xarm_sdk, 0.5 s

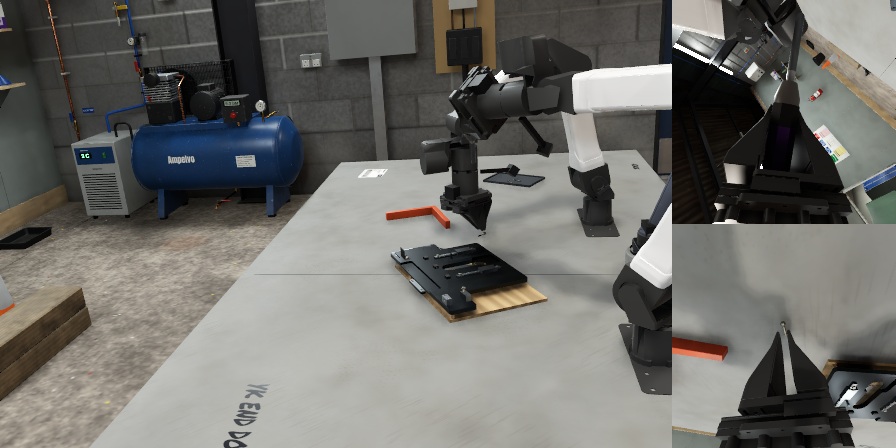R 321 -220 26, 0 0 -100, -72 69 0, 10. L 329 16 307, 67 -73 -16, 55 62 -56, 30. Camera 276 1222 540, 25 -91 -32, -97 -23 -10
right.set_servo_cartesian([320.8, -219.6, 26.1, 179.8, 0.1, -133.9])
right.set_gripper_position(114)
left.set_servo_cartesian([328.8, 16.4, 307.0, -105.7, 54.6, -150.3])
left.set_gripper_position(337)

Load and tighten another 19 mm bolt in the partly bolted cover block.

right.set_servo_cartesian([320.2, -218.4, 16.6, 180.0, 0.0, -133.2])
left.set_servo_cartesian([328.8, 16.3, 307.0, -105.6, 54.6, -150.2])
left.set_gripper_position(218)
